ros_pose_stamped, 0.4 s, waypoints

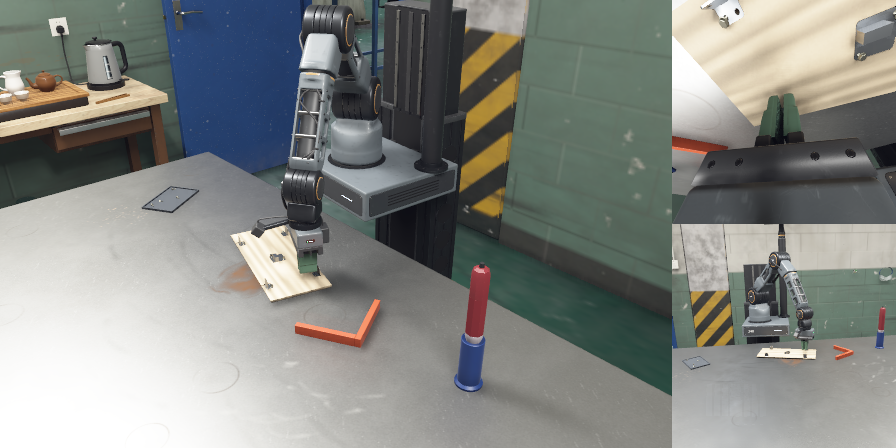R 395 271 794, 0 0 -100, -35 -94 0, 5. Base. Camera 964 1217 1477, -50 -73 -47, -82 57 -2
pose: {position: {x: 0.3950, y: 0.2713, z: 0.7943}, orientation: {x: -0.984, y: 0.177, z: 0.001, w: 0.001}}
gripper: {position: 0.0048}
base: {forward: 0.0000, left: 0.0000, turn_left: 0.000}

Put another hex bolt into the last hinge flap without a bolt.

pose: {position: {x: 0.3955, y: 0.2715, z: 0.7897}, orientation: {x: -0.984, y: 0.177, z: 0.001, w: 0.001}}
gripper: {position: 0.0053}
